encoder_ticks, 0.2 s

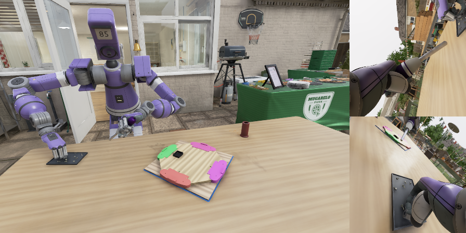R joints 101 77 -101 116 67 -25 2, 452 -247 0, 8 0 -100, 71 70 5, 0, tips 17 38 105, 19 52 107, 6 44 73, -10 40 65. L joints 54 43 -40 121 2 -29 5, 575 87 140, 83 -5 -55, -32 77 -55, 0, tips 36 -65 102, 19 -36 71, 5 -35 70, -9 -31 66. Torso joints 357. Base. Camera 1214 188 464, -92 17 -36, 19 98 -3
3199,2922,900,3367,2805,1765,2066,0,17,38,105,19,52,107,6,44,73,-10,40,65,2659,2538,1594,3427,2076,1713,2106,0,36,-65,102,19,-36,71,5,-35,70,-9,-31,66,357,0,0,2048

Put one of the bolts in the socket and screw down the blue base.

3199,2922,900,3368,2804,1766,2066,0,17,40,104,19,50,106,6,44,70,-10,40,62,2663,2539,1592,3429,2082,1709,2107,0,35,-74,97,21,-43,56,5,-45,56,-10,-43,52,357,0,0,2048
